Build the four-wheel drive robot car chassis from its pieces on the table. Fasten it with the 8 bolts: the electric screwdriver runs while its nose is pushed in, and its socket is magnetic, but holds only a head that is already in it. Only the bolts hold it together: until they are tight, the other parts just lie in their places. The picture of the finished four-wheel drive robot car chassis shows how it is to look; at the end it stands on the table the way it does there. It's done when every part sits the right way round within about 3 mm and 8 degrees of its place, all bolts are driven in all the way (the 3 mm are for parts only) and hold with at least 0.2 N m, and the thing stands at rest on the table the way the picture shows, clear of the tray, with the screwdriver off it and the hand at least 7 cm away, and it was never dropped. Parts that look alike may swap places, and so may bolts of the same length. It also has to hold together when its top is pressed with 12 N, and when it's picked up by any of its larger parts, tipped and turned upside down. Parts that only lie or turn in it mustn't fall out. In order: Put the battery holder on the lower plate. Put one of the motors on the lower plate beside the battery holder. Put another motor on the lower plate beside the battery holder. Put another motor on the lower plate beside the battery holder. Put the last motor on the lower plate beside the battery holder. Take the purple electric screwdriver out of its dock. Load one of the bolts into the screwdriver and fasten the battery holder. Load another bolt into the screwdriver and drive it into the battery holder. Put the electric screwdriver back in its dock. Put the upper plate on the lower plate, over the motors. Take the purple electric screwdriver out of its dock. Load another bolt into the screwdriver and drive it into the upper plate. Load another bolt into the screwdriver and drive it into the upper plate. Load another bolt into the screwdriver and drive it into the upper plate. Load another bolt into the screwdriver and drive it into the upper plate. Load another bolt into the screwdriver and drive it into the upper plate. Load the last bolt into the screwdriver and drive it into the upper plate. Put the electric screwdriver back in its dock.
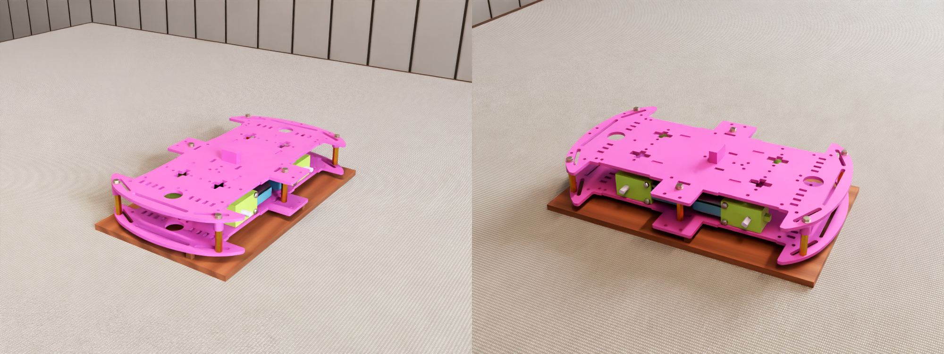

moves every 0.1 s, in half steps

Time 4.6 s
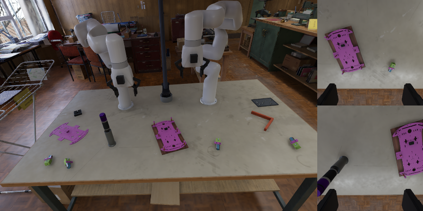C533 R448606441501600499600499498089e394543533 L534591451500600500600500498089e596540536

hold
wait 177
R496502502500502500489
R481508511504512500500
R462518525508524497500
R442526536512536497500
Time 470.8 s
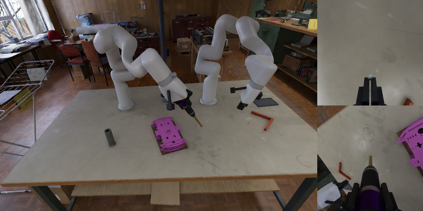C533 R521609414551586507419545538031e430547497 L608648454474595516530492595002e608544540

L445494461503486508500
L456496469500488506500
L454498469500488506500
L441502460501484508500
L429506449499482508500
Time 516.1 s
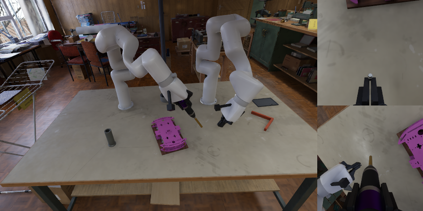C533 R522610414551586507419545538031e432547498 L571656427451587500491495600002e583540512

L414492437485488523500
L423492451489492517500e461508478
L431486462491494513500
L446488477
L459490485
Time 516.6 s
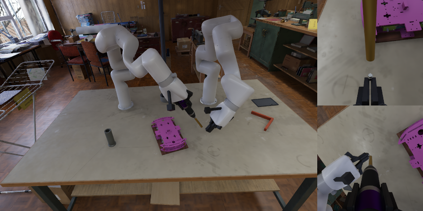C533 R522610414551586507419545538031e432547498 L552654418442581492486501599002e575542507

L478496493
hold
hold
hold
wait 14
L498494500
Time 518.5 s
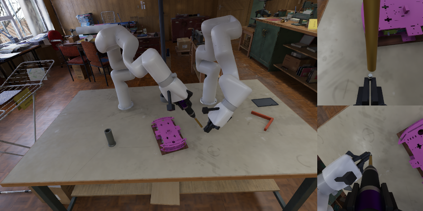C533 R522610414551586507419545538031e432547498 L551653417442581491486501599002e574542507

L494486500
L492482501
L494482500498502500500
L496484500
L496488500
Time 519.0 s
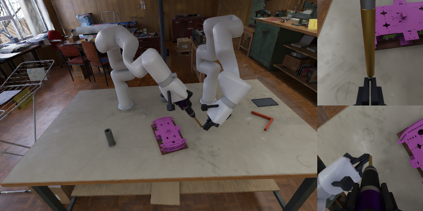C533 R522610414551586507419545538031e432547498 L549649417442581491487502599002e578541510

L498494500
hold
L498498500
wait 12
L500502500
hold
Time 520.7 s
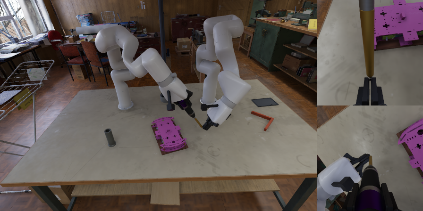C533 R521610414551586507419545538031e432547498 L549649417442581491487502599002e578541510

L498498502
R500498500508514499500
R500498500522536503500
R500500500530550504500
R502500500530552504500 L500498502
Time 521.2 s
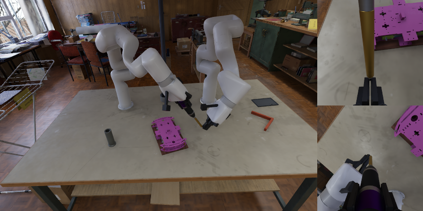C533 R521610414551586507432535565031e432547498 L549649418442581491487502599002e578540510

R500502500530552504500
R500500500530552504500 L500496502
R500500500530552504500
R502500498530552504500
R502502500530552504500 L498500502
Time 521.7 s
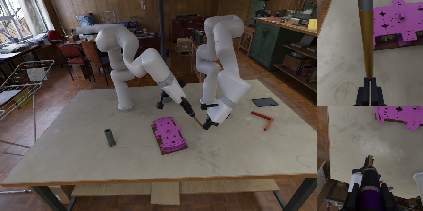C533 R521609414551586507471510595031e433547499 L549649418442581491487502599002e579540511

R500502500528550504500
R500500500518532503500
R502500500502504500500
R504500500492488499500
R502502500490484499500
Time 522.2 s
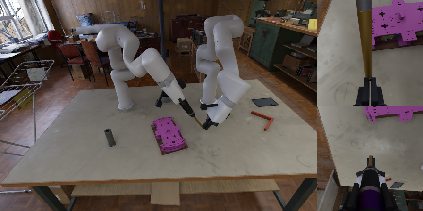C533 R521610414551586507483502599031e434547499 L549649418442581491487502599002e579540511

L498496500
R500502500498496498500
hold
hold
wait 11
L500498498
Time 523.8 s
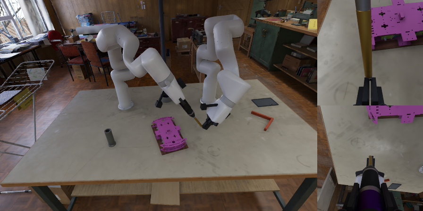C533 R521609414551586507480504598031e433547499 L549649418442581491487502599002e579540511

L502502498
L504504498
L504500500
R502498500496492498500 L502496500
R500498498484474497500 L498496500
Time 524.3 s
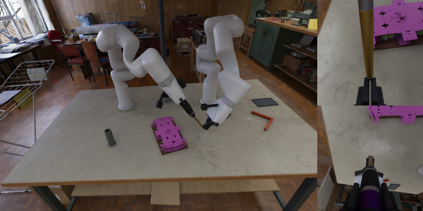C533 R522610414552585507476507597031e433547499 L549649418442581491487502599002e579540511

R500500498474456496500
R500498500470448496500 L498498498500500500500
R502498500468448496500
R500498500468448494500
R500500502470448494500 L500500498
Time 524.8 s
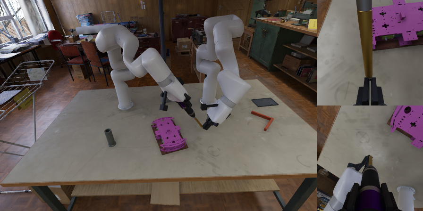C533 R521609414551586507436533570031e433547499 L549649418442581491487502599002e579540511

R500500500470446494500
R502500500470448496500 L500500498
R502500500470448496500 L502498498
R500502500476458496500
R498502498492486499500 L500498500
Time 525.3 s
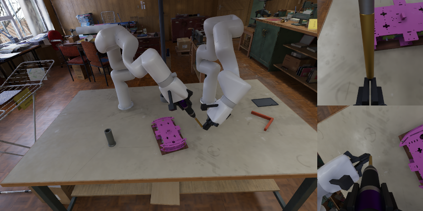C533 R522610414552585507417548528031e432547498 L549649417442581491487502599002e578541510

R500500500504508502500
R500498500508514501500 L500498502
R500498500508512501500
hold
hold
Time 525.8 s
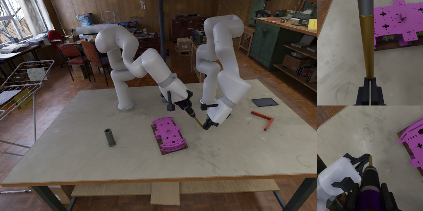C533 R522610414551586507419545538031e432547498 L549649417442581491487502599002e578540511

hold
R498500500
hold
hold
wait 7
L500500500500500500514
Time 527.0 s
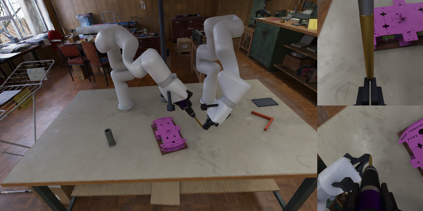C533 R522610414552585507420545538031e432547498 L549649417442581491487502599002e578540511

L500500500500500500507
hold
hold
hold
hold
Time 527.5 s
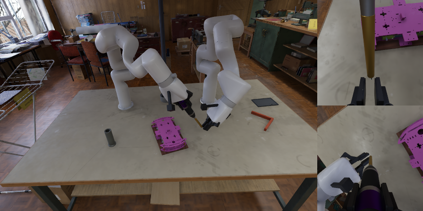C533 R522610414551586507419545538031e432547498 L549649417442581491487502599013e578540511

R500496500
R494488498 L506492502
R488476497 L514480501
R486472495 L518474501
R488476499 L514478503
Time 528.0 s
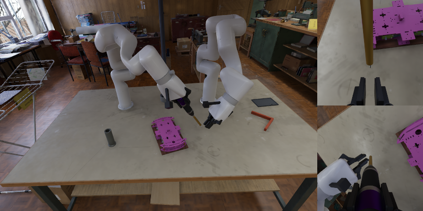C533 R519606413551586507419545538031e431547499 L552645418442581491487502599013e582540513

R494488500 L508488503
hold
hold
hold
R500498500
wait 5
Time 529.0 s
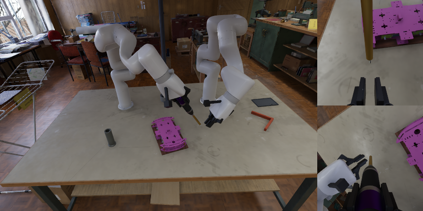C533 R519605413551586507419545538031e431547499 L552644418442581491487502599013e584540514

hold
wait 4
R497500508498502504500
R492506525497502512500
R491510543495500522500 L490502499500502502487
R487514553496500528500 L472506498500506506500
